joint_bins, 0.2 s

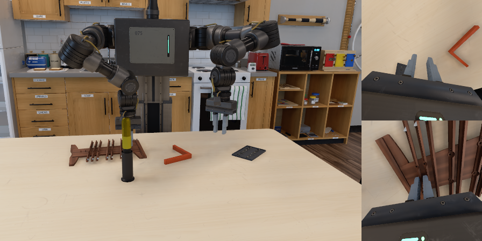R joints 85 6 -127 120 -58 -22 13, 335 -100 34, -1 1 -100, 11 -99 -1, 8. L joints 96 36 -112 104 -71 0 -59, 508 272 151, 0 0 -100, -58 -81 0, 26. Torso joints 765. Base. Camera 1627 40 503, -96 7 -27, 6 100 2

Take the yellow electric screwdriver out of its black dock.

139 131 134 132 125 139 132 112 128 128 128 128 128 128 128 60 128 128 128 128
